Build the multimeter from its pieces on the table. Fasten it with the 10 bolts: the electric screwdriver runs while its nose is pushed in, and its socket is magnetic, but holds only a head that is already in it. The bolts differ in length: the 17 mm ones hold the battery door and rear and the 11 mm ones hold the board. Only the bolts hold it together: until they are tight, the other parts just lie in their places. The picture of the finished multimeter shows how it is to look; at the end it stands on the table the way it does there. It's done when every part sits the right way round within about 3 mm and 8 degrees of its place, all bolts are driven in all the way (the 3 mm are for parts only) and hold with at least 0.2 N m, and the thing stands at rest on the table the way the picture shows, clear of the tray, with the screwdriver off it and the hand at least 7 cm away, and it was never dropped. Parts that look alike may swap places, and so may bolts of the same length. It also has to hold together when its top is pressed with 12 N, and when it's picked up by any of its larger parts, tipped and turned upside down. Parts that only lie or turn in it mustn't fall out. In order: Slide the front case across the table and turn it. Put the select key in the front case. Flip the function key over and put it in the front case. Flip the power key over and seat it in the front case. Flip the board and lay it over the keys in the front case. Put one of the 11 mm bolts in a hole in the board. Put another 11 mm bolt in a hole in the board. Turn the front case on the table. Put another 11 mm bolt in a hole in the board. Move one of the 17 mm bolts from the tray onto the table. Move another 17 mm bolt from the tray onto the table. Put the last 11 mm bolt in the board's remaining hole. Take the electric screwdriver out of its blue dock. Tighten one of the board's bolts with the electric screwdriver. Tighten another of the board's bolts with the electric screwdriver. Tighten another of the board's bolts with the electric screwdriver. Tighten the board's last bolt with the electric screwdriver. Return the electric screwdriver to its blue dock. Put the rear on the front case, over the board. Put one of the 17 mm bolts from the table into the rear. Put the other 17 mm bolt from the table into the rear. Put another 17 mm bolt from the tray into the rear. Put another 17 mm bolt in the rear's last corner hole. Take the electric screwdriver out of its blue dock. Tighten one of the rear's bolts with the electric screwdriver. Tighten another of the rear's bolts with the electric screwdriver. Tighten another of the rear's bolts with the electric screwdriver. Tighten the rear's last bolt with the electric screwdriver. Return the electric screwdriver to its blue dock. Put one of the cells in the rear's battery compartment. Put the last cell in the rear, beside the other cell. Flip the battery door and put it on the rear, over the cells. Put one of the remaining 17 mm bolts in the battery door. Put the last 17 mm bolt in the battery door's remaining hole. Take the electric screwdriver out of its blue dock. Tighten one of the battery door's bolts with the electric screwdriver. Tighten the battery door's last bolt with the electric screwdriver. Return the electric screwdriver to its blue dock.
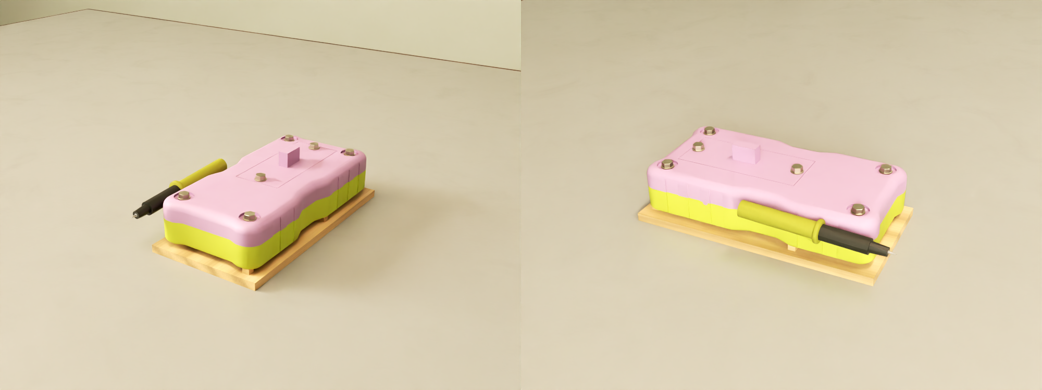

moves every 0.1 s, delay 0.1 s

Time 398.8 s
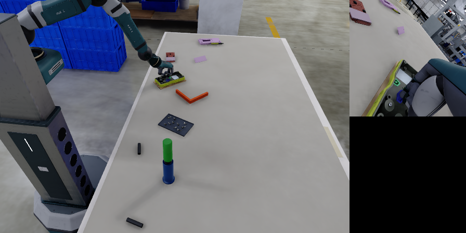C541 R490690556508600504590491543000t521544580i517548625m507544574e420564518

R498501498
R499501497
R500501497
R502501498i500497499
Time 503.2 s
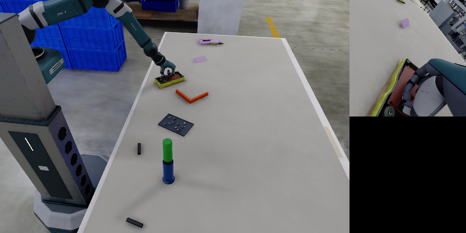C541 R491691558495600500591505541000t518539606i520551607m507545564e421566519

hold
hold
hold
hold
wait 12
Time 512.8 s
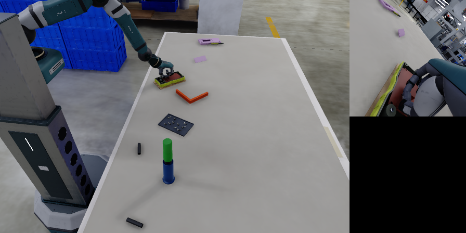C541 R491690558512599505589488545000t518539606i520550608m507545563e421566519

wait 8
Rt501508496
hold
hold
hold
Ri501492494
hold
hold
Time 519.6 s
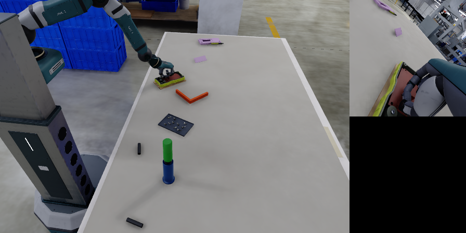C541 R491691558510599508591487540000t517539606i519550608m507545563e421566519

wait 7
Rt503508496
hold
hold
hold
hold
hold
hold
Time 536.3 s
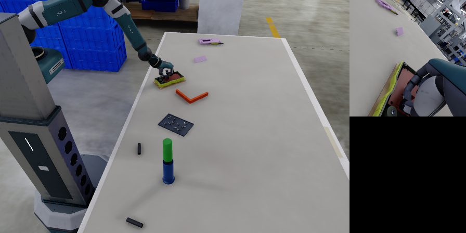C541 R490691558509599507591489541000t517541606i519552608m506545562e421565519

hold
hold
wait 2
R500500500499499500500
hold
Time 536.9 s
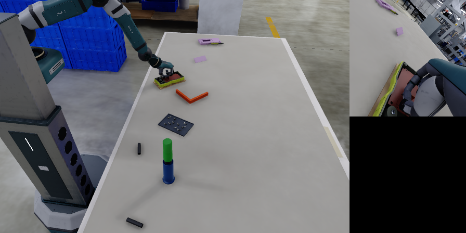C541 R490691558509599507591489541000t517541606i519552608m506545562e421566519

R500500500499499499500
hold
R500500500500500500500
hold
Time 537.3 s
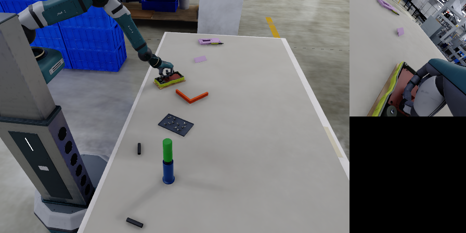C541 R491691558510599506590489542000t517541606i519552608m506545562e421566519

hold
hold
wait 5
Rt501504498i501495497
Rt500501500i500499500
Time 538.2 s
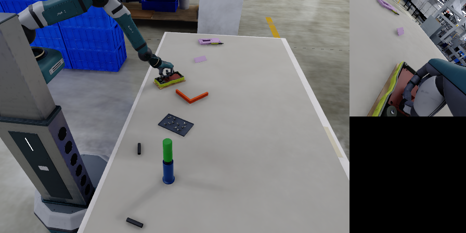C541 R491691558509599506590489542000t518541606i519552608m506545562e421566519

Rt500498500i500502500
Rt500496500i500504500
Rt500498500i499505500m500499502
Rm500499506
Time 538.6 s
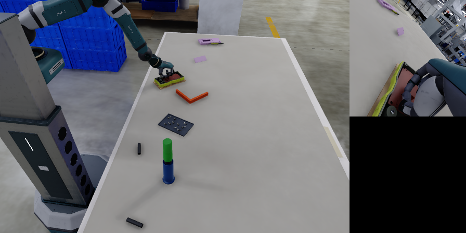C541 R491691558509599506590489542000t517539606i519553608m506545562e421566519

Rt500499500i499503500m500498507
Rm500500504
R500495500i500500499m500500502
R501485499499500502500m500500502
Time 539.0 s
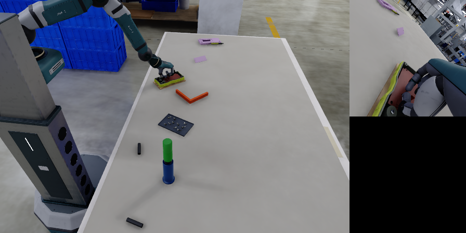C541 R491691558509599506590489542000t517537606i518558608m506543569e421566519

R501476498498500505500m500500502
R502472497497501507500m500500502
R502477497497501507500m500500502
R502488498498500504500m500500502
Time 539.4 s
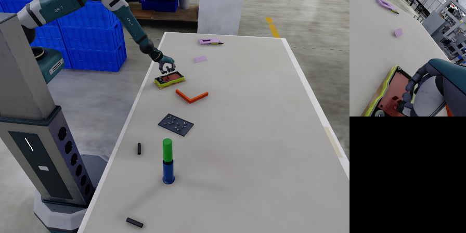C541 R491681557502600503591497542000t517537606i518558608m506543571e419559518

Rm500500502
R500500500
Rm500501502
hold
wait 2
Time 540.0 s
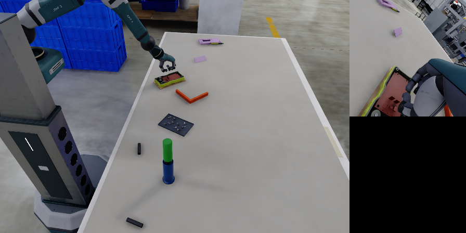C541 R491680556500600501591499542000t517537606i518558608m506543574e418557517

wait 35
R500500498
R501501485500502500500
R501502470500505500500t500499500
R501502456500507500500
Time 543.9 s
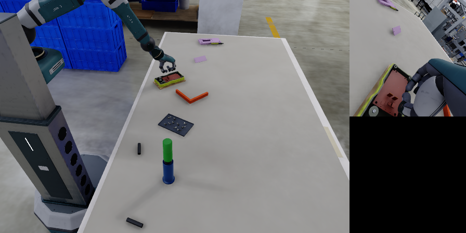C541 R491680553500600501592499540000t517537606i518558608m506544574e419556516

R502503450500509500500i500501500
R502504447500509501500
R502503446499509501500
R502503446499509500500
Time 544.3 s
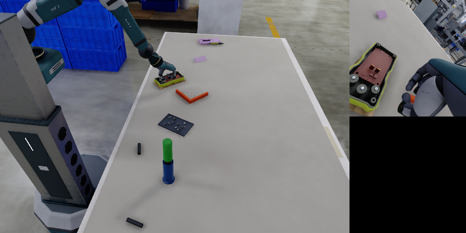C541 R492681533500600501596500528000t517536606i518559608m506544574e421554508

R502503445500510500500t500499500
R502503445500510500500
R502502445500510500500
R502503445499510500500
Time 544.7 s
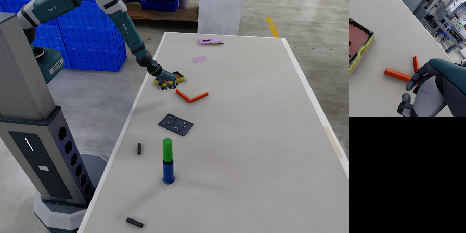C541 R492682513500600501599499516001t517535606i518559608m506544574e423552497

R503502445499510500500i500501500
R502503445499510500500
R502503444499510500500
R502503445500510500500
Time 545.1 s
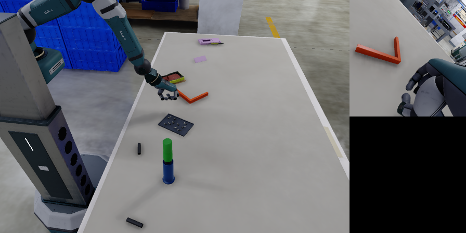C541 R493683491501600501600499502002t517535606i518559608m506544574e424552486

R502502445500510500500
R502502445500510500500
R502502444499510500500t500499500
R503503444499510500500
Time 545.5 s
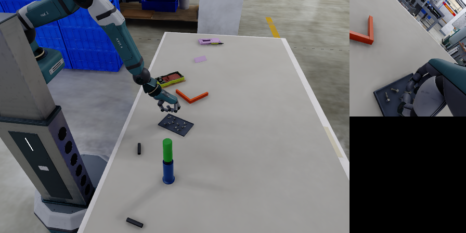C541 R494684467500600501599500485002t517535606i518560608m506544574e424553474

R503503446499509500500
R502503453500508500500i500501500
R501502462500507500500
R500501477
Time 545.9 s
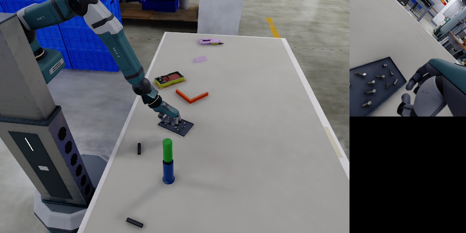C541 R494686447500600500596500473003t517534606i518560608m506544574e423556463

hold
hold
hold
hold
hold
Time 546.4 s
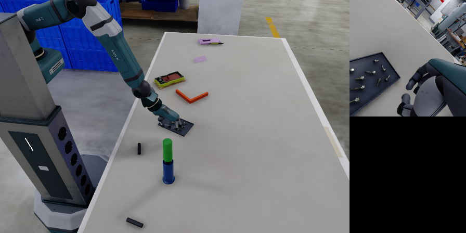C541 R495686443500600500596500471003t517534606i518561608m506544574e423557460

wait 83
R500500504499498500500t500499500i499501500
R501500515498494500500
R503500528496489501500t501498500i500501500
R505501537494485501500i500501500
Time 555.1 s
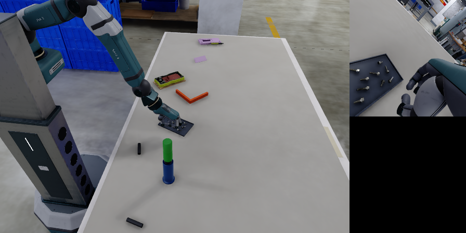C541 R495686446500600498597499476004t517533606i518561608m506544574e423557462

R505502539494484501500t500498500i500501500
R504502534495486501500
R503501526496490500500
R502500514
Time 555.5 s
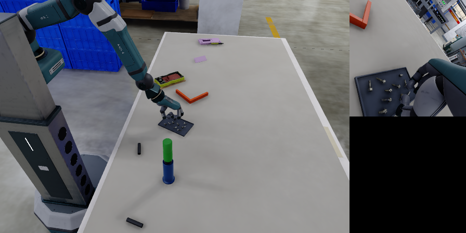C541 R497687460500599490600500497007t518531606i518562608m506544574e425557469

hold
hold
hold
hold
hold
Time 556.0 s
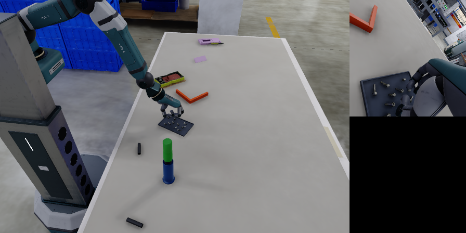C541 R497687462500599489600499499007t517531606i518562608m506544574e425557471

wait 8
Ri500501500
R500507503498497499500
R500517506496494498500
R500523506496494497500
R500522503497496498500
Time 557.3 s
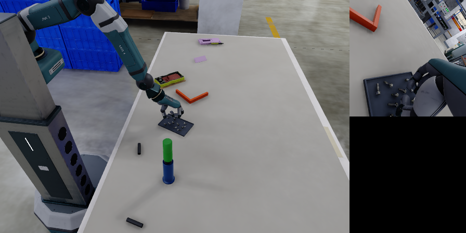C541 R497690463502599486600498503007t517531606i518563608m506544574e426560472

R500515501
R500507501
R500501501500500499500
hold
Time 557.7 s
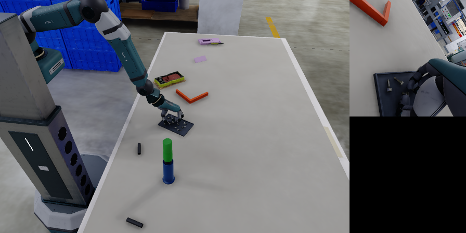C541 R497696464504599484600497507007t517531606i518563608m506544574e428565472

hold
hold
R500500499
hold
R500500499
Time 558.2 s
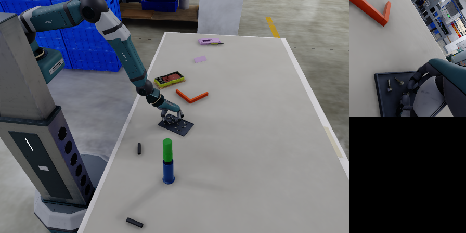C541 R497696464505599484600496507007t517531606i518563608m506544574e428565472

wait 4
R500502500
R500504500
R500504500
hold
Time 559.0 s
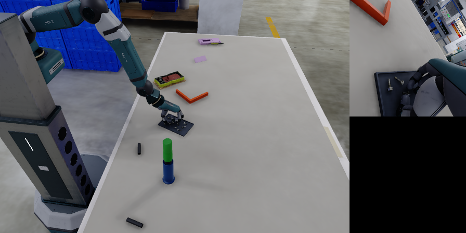C541 R497697464505599484600496507007t517531606i518563608m506544574e428566472

Rt501499501
hold
hold
hold
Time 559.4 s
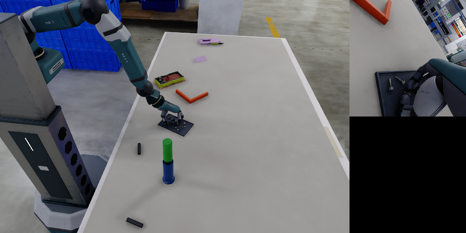C541 R497697464505599484600496507007t518531606i518563608m506544574e428566472

Rt500504501i500495500
hold
Ri501495500
Rt500502500i501495500
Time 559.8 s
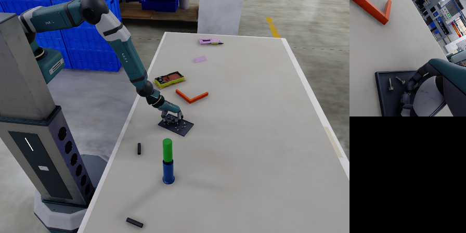C541 R497697464505599484600496507002t518534606i518560608m506544574e428566472

Ri501495500
Rt499502500i500495500
Rt500498500i500499500
Rt500501499i500498499m500500499
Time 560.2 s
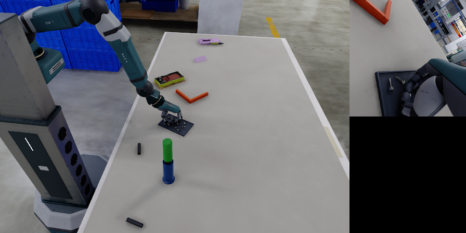C541 R497697464505599484600496507000t518537606i519554608m506544574e428566472

Rt501504498i501496498m500500497
Rt501505497i501495497
Rt500504498m500500497
Rt500505498i501495498m500500497
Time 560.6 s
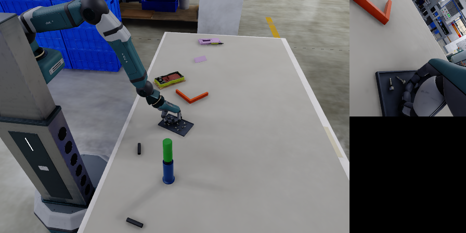C541 R497698464505599484600496507000t518538605i520552607m506544572e429567472

Rm500500497
Rm500500497
Rm500500497
Rm500500497
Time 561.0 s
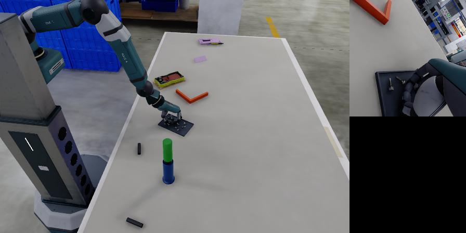C541 R497697464505599484600496507000t518538606i520552607m506544568e429566472

Rm500500497
Rm500500497
Rm500501498
Rm500501498
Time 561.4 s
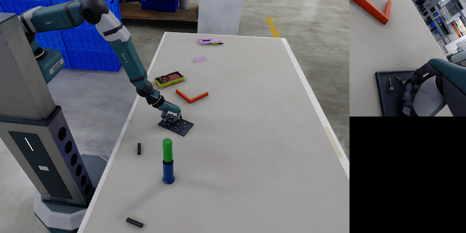C541 R497697464505599484600496507000t518538606i520552608m506544564e428566472

R500498500
R500494500
R500489500
R500486500t501504498
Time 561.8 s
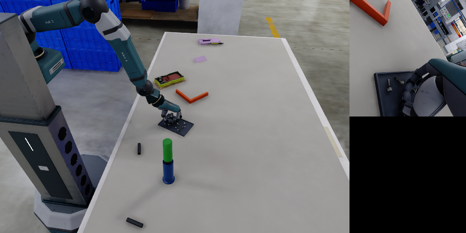C541 R497696464505599484600496507000t518538606i520552608m506545563e428565472

R500488500
R500494500
hold
hold
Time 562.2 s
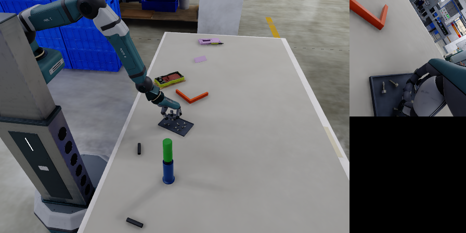C541 R497692464505599484600496507000t518538606i520552608m506545562e427562472

hold
hold
Ri500495497
hold
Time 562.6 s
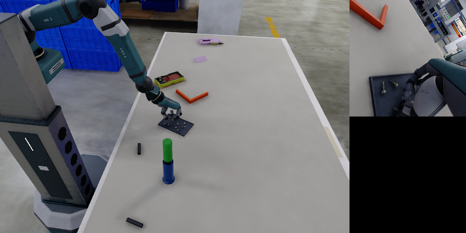C541 R497692464505599484600496507000t518538606i520551608m506545562e427562472

R500498500i500496497
R499489501501501501500t501503499
R499480503503504502500t501502499i501497498
R497483506507507505500t500502499m500500501
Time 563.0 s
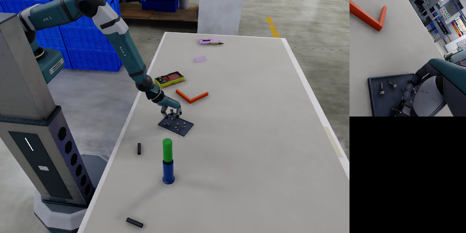C541 R497689464504599485600497506000t518538606i519551608m507545562e427560472

R495492509510511507500i500498498
R495499512511513508500t500501499i500498498m500500502
R495500513511514508500
R495500513511514509500t500501500m500500502
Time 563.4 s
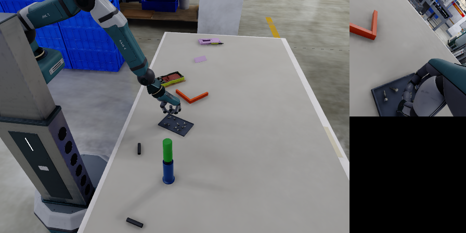C541 R495686469493600499599506490000t518538606i519552607m507545564e425556474

R495500512510514509500
R494500512509514509500m500499502
R494500512509515509500
R494500512508515509500t500502499
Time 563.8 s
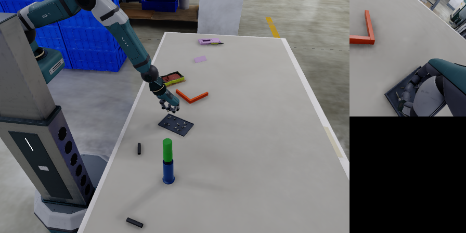C541 R493686474484598514595519474000t518537606i519552607m507544566e425555475

R493501513508515509500
R494501513507515509500i500498499
R494501513506516509500
R493500512506516510500
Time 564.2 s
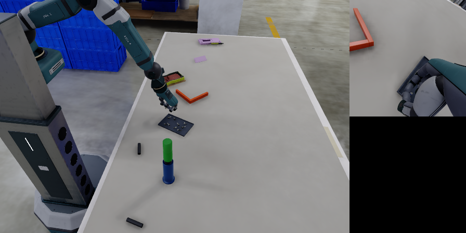C541 R490686480476593529584535458000t518537606i519551607m507544566e425556477

R493500513505516510500
R493500514504516510500
R493501514503516510500
R493500513503516510500
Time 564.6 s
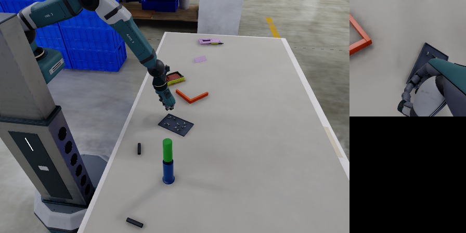C541 R486686486472586543563551441000t518537606i519551607m507544566e426557480

R493501514502516510500
R493501514501516510500
R492501514500516510500
R493499514500517510500
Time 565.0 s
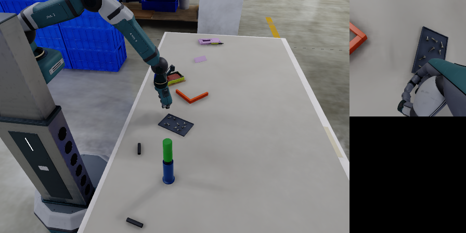C541 R483687492471580552540560431000t518537606i519551607m507544566e427559483

R492500515499516511500
R492500515498516511500
R492501514497516510500
R493500514496516510500
